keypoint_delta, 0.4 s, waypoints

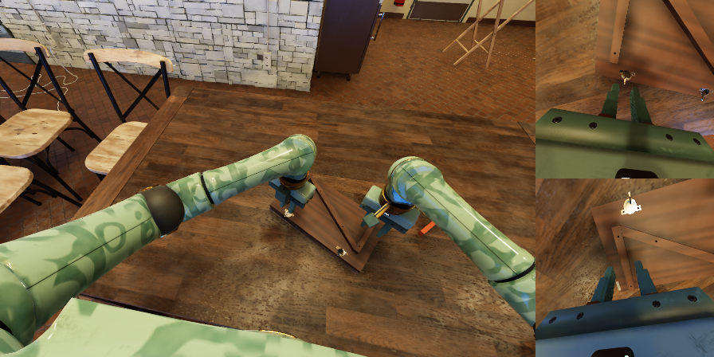R 280 551 257, -1 100 -2, -76 0 65, 34. L 57 548 322, -2 100 -1, 75 1 -66, 20. Base. Camera 1396, 0 79 61, 100 0 0

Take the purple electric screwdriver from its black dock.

R498496498502501503502501503 L500500500500500500500500500 B500500500
